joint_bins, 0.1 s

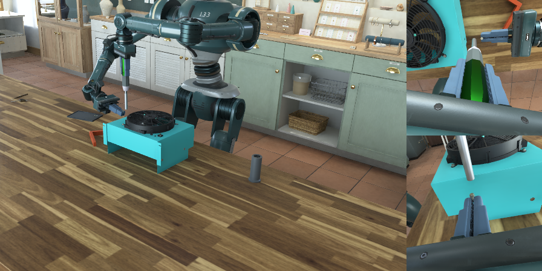R joints 30 52 -64 79 -30 61 -118, 400 -163 126, 0 97 -23, 100 1 3, 2. L joints 92 -8 -88 76 -89 92 64, 402 -131 313, -1 0 -100, -34 -94 0, 27. Torso joints 485. Base. Camera 1639 1157 770, -75 -53 -38, -59 80 5

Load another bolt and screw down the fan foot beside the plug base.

129 127 128 128 128 127 130 0 128 128 128 128 128 128 128 0 128 128 128 128
